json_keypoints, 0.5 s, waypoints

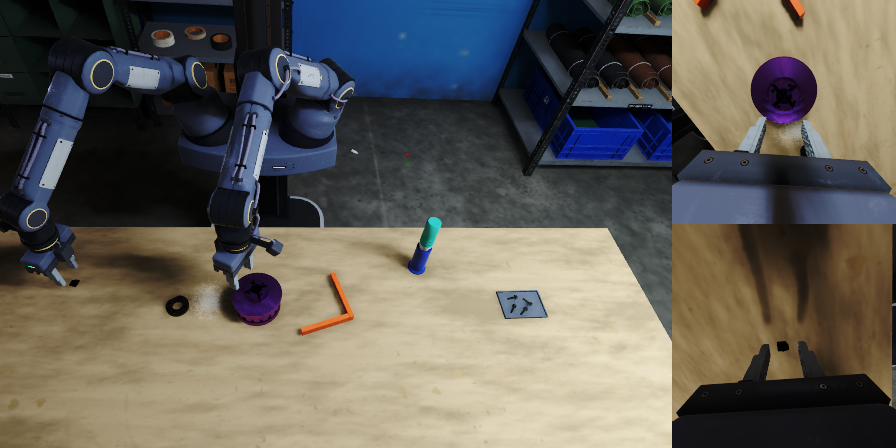R 526 -439 40, 0 0 -100, -97 25 0, 40. L 586 -18 122, 0 0 -100, 89 -46 0, 50. Base. Camera 1145 89 987, -63 10 -77, 6 99 8
{"right": {"points": [525.2, -439.0, 160.3, 554.7, -446.6, 40.4, 496.4, -431.8, 40.2]}, "left": {"points": [585.9, -18.4, 241.5, 617.1, -34.5, 121.6, 554.9, -2.4, 121.5]}, "base": [0.0, 0.0, 0.000]}

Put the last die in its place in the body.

{"right": {"points": [526.3, -438.8, 153.6, 550.9, -445.2, 33.6, 502.3, -432.8, 33.5]}, "left": {"points": [586.5, -18.4, 241.9, 617.7, -34.5, 121.9, 555.5, -2.3, 121.9]}, "base": [-0.1, 0.0, 0.000]}
